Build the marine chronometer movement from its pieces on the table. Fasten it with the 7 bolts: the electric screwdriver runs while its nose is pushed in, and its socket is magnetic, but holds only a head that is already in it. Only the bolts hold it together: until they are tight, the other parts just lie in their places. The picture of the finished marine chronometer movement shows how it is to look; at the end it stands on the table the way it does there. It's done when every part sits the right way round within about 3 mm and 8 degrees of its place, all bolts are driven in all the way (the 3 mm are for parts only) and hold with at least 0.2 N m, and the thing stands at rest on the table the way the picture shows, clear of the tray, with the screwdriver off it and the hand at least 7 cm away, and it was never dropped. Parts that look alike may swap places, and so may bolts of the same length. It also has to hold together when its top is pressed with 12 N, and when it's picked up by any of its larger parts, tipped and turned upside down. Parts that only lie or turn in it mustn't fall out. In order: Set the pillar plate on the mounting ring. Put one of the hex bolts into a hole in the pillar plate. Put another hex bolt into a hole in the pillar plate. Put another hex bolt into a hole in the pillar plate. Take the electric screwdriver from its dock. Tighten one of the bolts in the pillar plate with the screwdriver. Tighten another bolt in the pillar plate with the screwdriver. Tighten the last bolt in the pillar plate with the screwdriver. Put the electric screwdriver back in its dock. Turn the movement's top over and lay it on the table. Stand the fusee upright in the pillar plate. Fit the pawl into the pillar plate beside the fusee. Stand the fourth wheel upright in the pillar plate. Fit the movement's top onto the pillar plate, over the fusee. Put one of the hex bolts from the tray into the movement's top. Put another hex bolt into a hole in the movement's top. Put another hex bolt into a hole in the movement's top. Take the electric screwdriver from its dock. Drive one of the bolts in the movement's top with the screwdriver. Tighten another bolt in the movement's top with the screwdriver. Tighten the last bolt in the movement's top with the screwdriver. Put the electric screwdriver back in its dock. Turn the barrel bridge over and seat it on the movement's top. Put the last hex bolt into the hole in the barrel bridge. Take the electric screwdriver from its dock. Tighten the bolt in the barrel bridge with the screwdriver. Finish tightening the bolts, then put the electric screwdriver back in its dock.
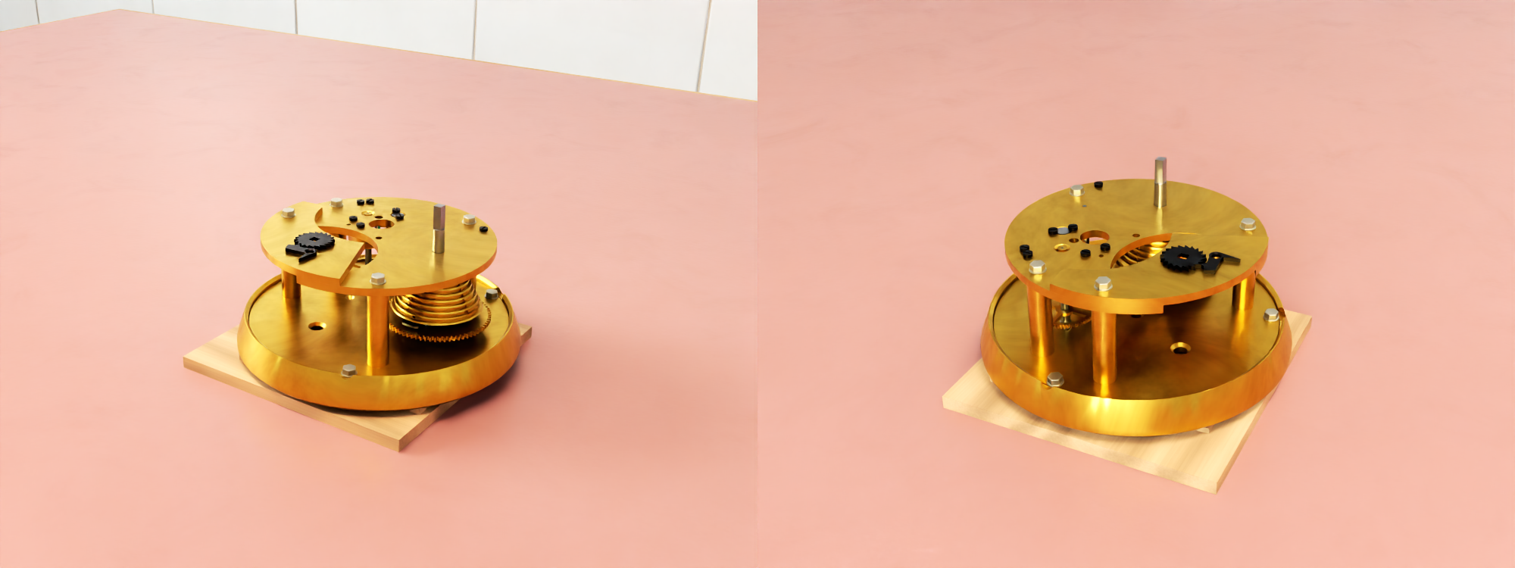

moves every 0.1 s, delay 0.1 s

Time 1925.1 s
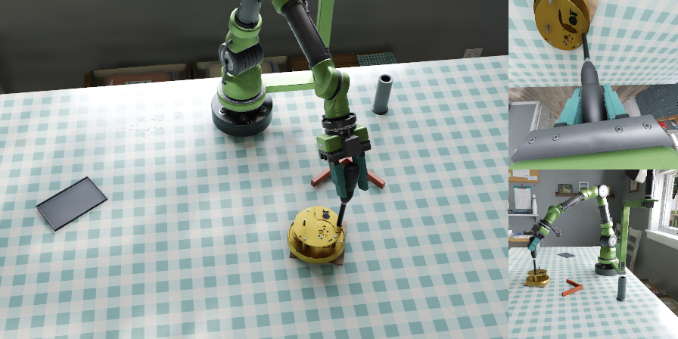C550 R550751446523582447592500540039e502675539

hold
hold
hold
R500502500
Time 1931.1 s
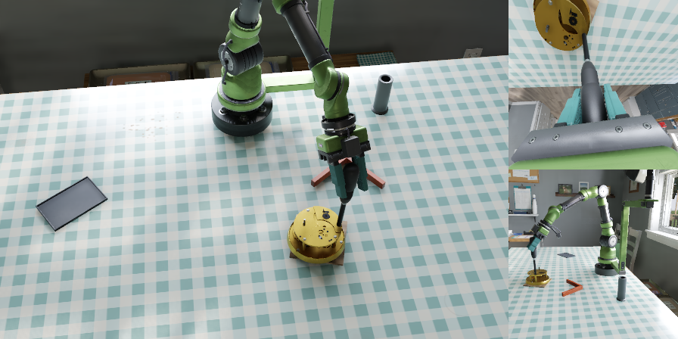C550 R550751446523582447592500539039e502675539

hold
hold
hold
hold
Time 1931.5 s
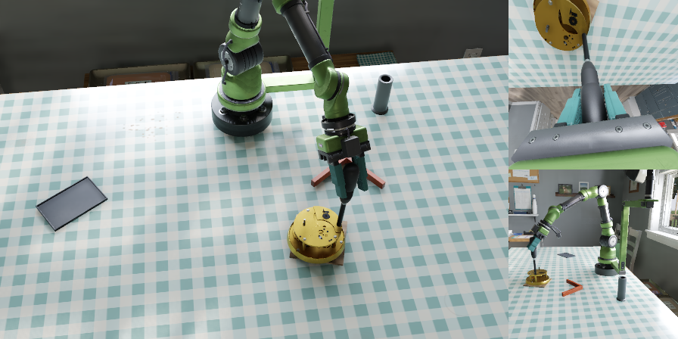C550 R550751446523582447592500539039e502675539

hold
hold
hold
hold
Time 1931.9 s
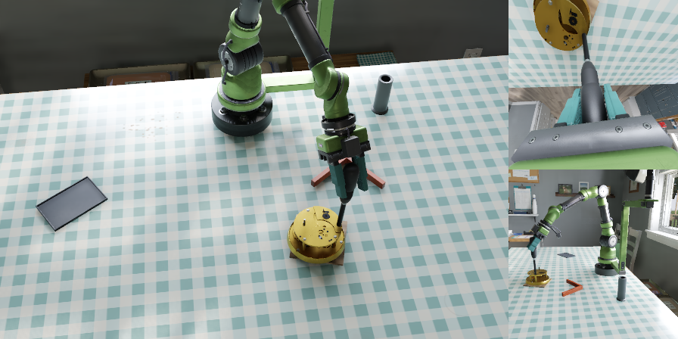C550 R550751446523582447592500539039e502675539

hold
hold
hold
hold
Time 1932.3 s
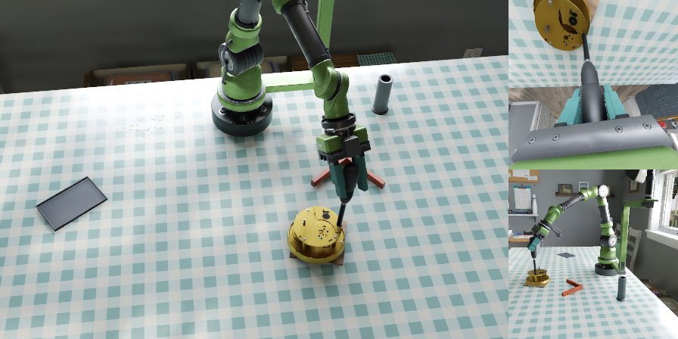C550 R550751446523582447592500539039e502675539

hold
hold
hold
hold
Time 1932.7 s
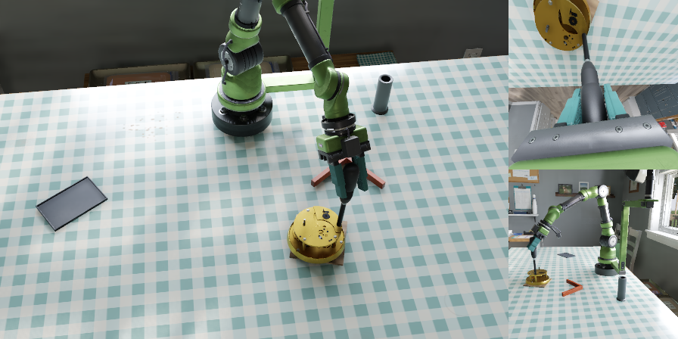C550 R550751446523582447592500539039e502675539

hold
hold
hold
hold
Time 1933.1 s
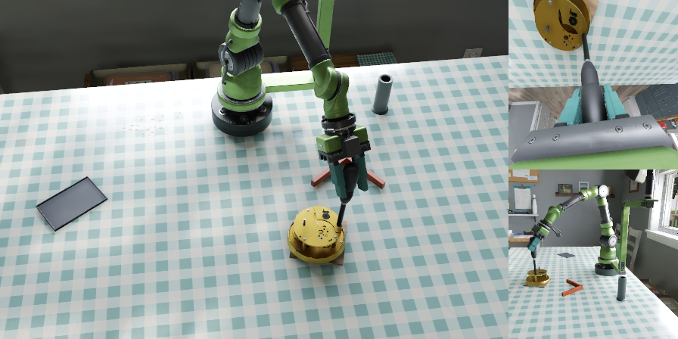C550 R550751446523582447592500539039e502675539

hold
hold
hold
hold
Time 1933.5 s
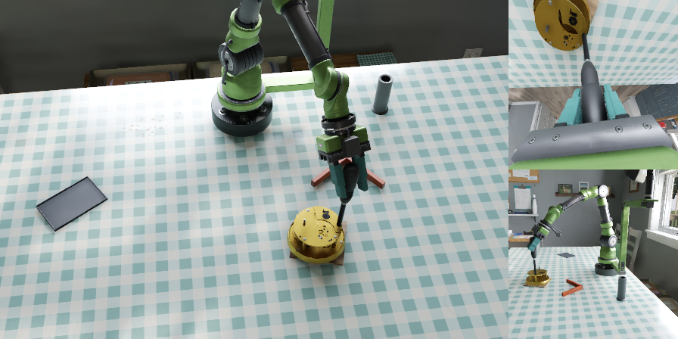C550 R550751446523582447592500539039e502675539

hold
hold
hold
hold
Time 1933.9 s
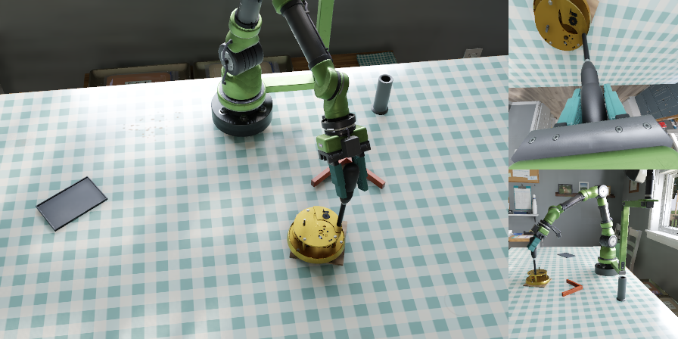C550 R550751446523582447592500539039e502675539

hold
hold
hold
hold
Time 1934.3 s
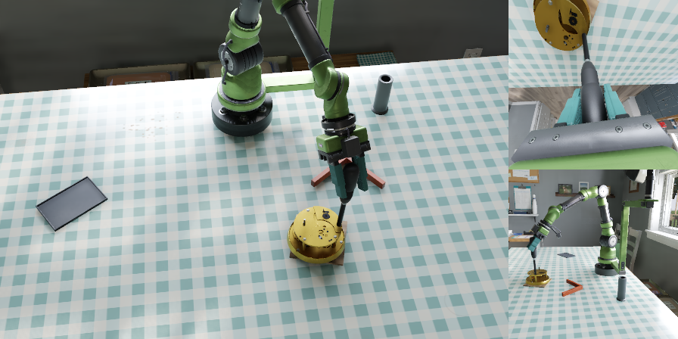C550 R550751446523582447592500539039e502675539

hold
hold
hold
hold
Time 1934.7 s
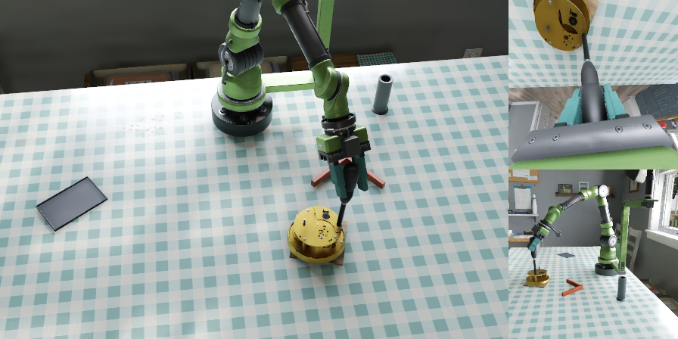C550 R550751446523582447592500539039e502675539

hold
hold
hold
hold
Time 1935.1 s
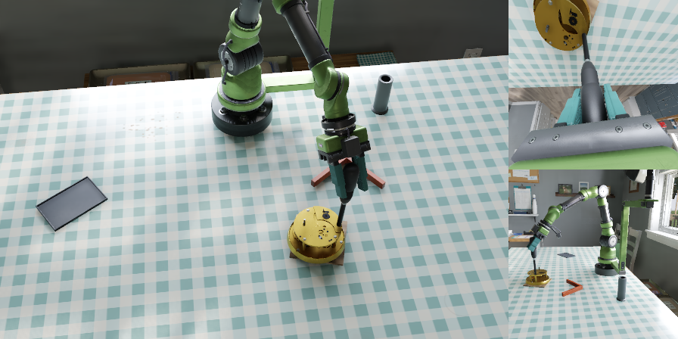C550 R550751446523582447592500539039e502675539

hold
hold
hold
hold
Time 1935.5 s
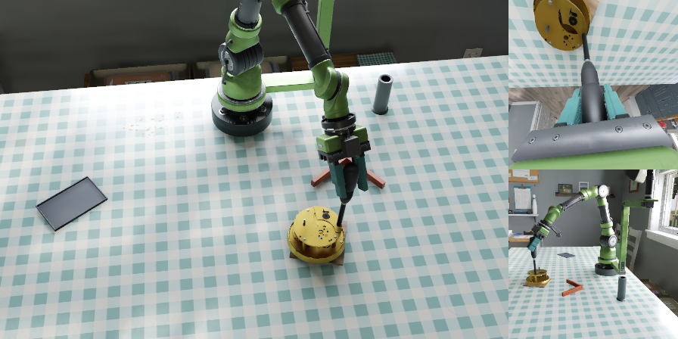C550 R550751446523582447592500539039e502675539

hold
hold
hold
hold
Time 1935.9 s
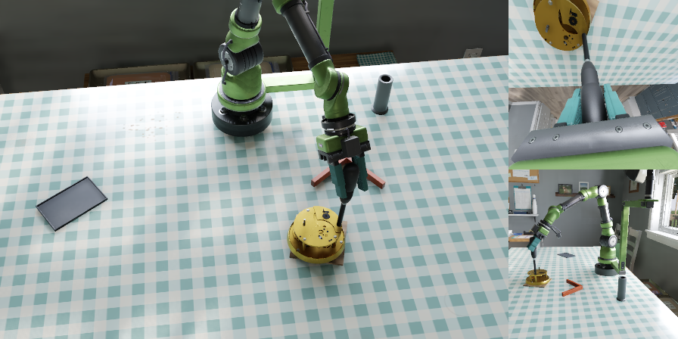C550 R550751446523582447592500539039e502675539

hold
hold
hold
hold
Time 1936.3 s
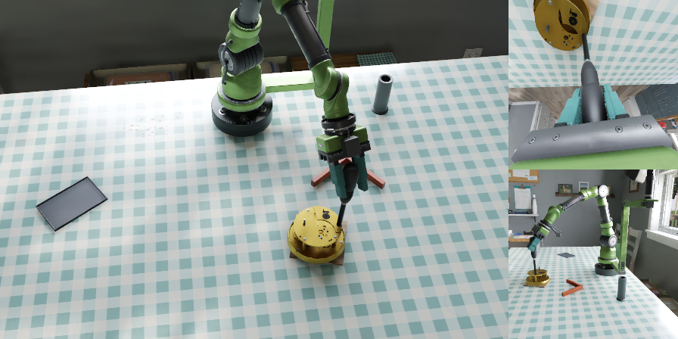C550 R550751446523582447592500539039e502675539

hold
hold
hold
hold
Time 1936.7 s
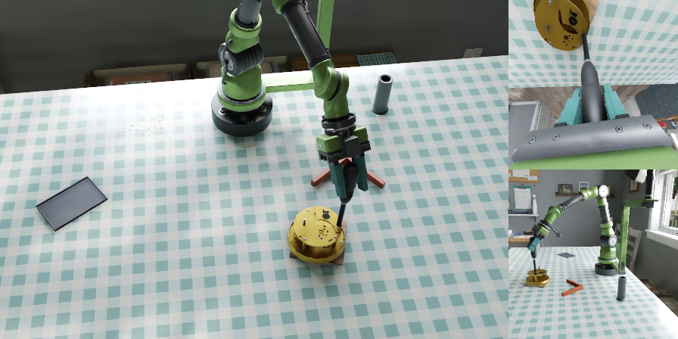C550 R550751446523582447592500539039e502675539

hold
hold
hold
hold
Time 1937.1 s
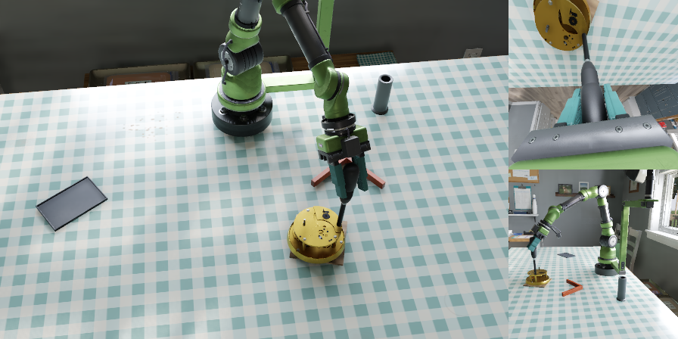C550 R550751446523582447592500539039e502675539

hold
hold
hold
hold
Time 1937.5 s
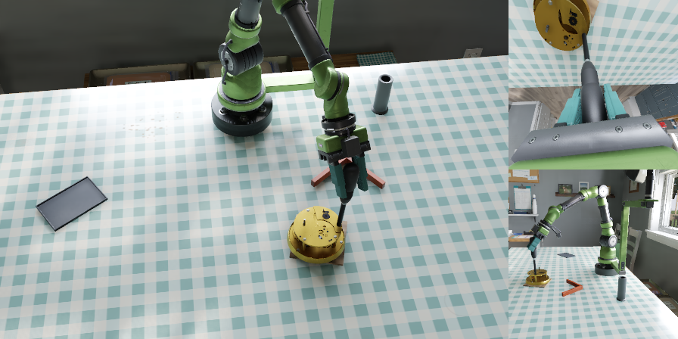C550 R550751446523582447592500539039e502675539

hold
hold
hold
hold
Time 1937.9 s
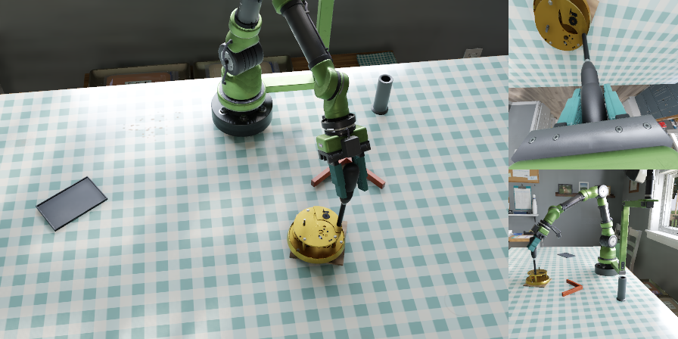C550 R550751446523582447592500539039e502675539

hold
hold
hold
hold
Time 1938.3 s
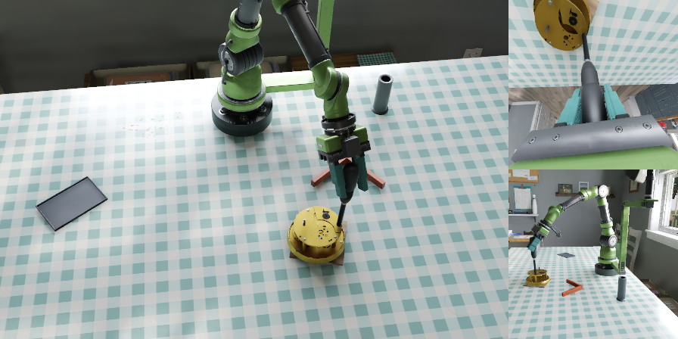C550 R550751446523582447592500539039e502675539

hold
hold
hold
hold
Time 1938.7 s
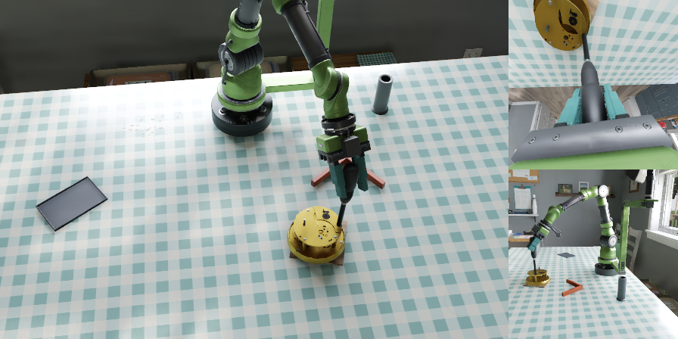C550 R550751446523582447592500539039e502675539

hold
hold
hold
hold
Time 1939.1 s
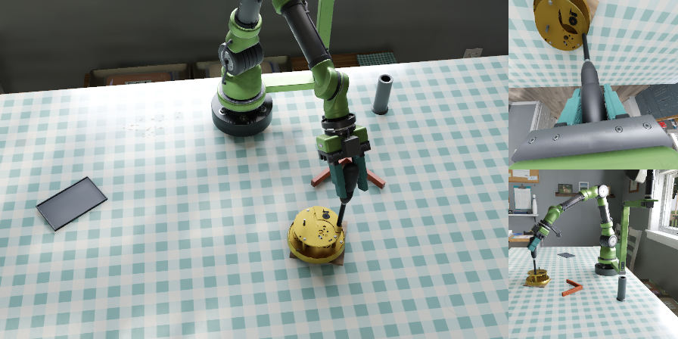C550 R550751446523582447592500539039e502675539

hold
hold
hold
hold
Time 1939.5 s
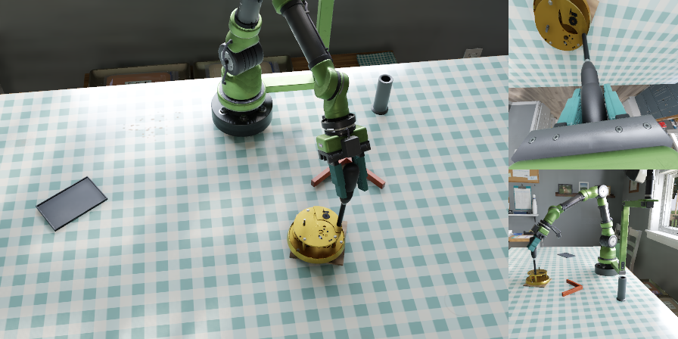C550 R550751446523582447592500539039e502675539

hold
hold
hold
hold
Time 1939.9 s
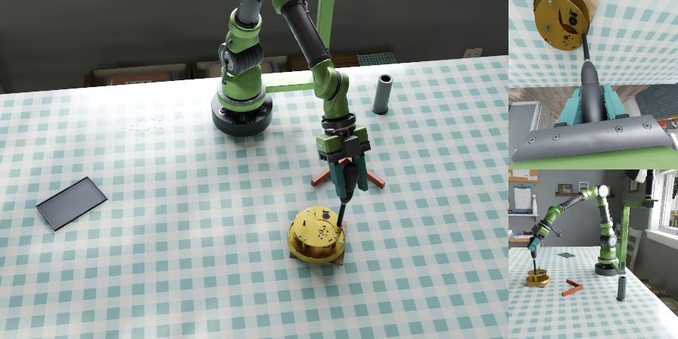C550 R550751446523582447592500539039e502675539

hold
hold
hold
hold
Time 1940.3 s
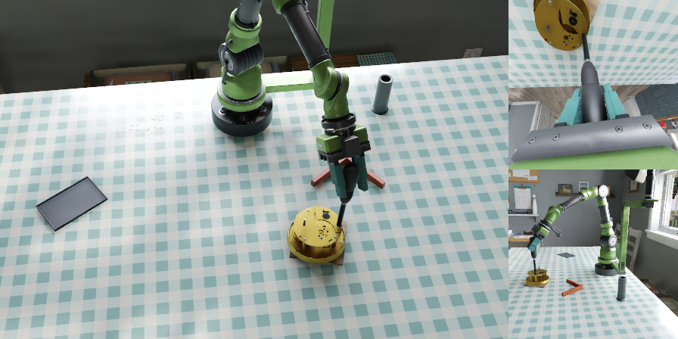C550 R550751446523582447592500539039e502675539

hold
hold
hold
hold
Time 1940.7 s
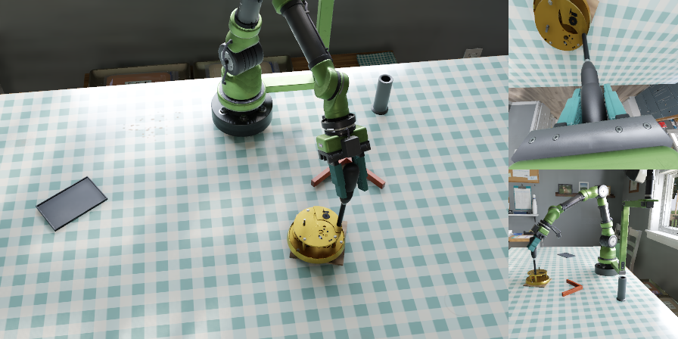C550 R550751446523582447592500539039e502675539

hold
hold
hold
hold
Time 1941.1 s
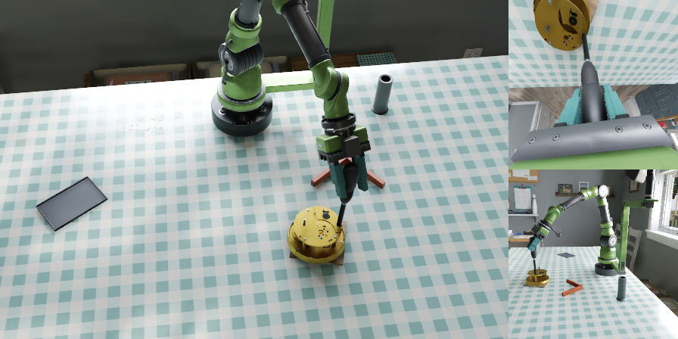C550 R550751446523582447592500539039e502675539

hold
hold
hold
hold
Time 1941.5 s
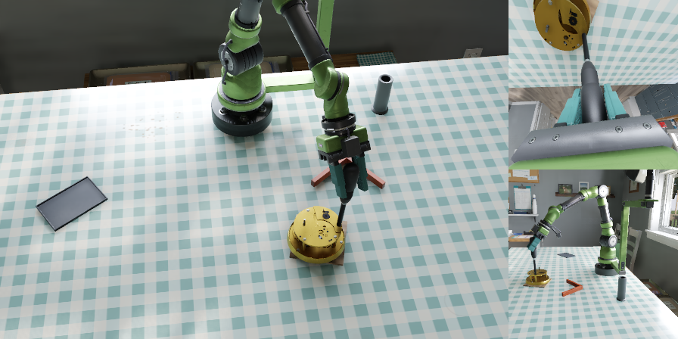C550 R550751446523582447592500539039e502675539

hold
hold
hold
hold
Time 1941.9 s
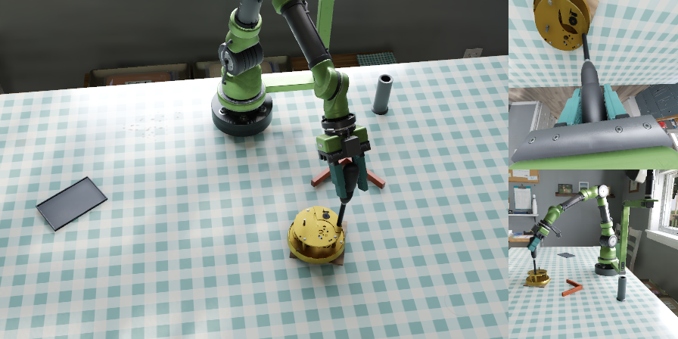C550 R550751446523582447592500539039e502675539

hold
hold
hold
hold
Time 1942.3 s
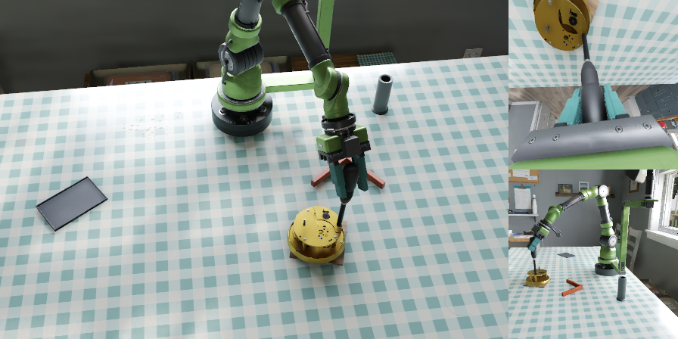C550 R550751446523582447592500539039e502675539

hold
hold
hold
hold
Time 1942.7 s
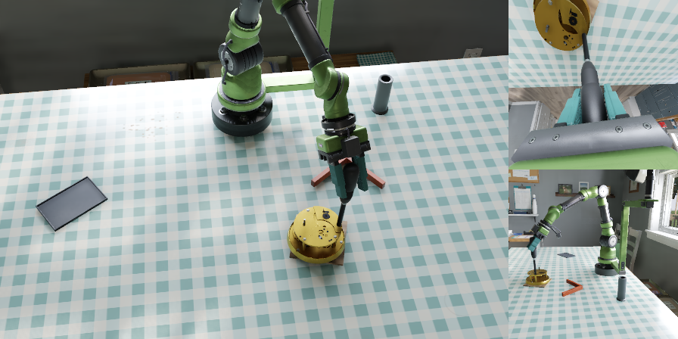C550 R550751446523582447592500539039e502675539

hold
hold
hold
hold
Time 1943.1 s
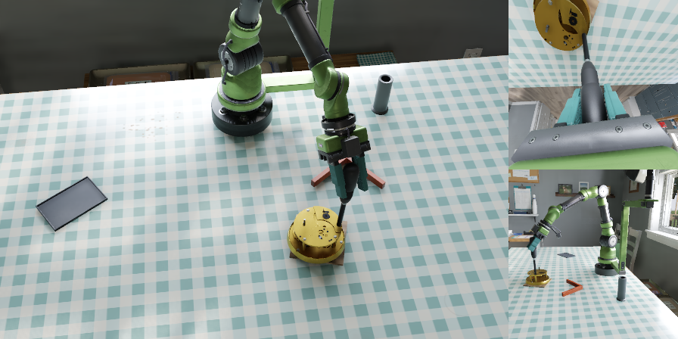C550 R550751446523582447592500539039e502675539

hold
hold
hold
hold
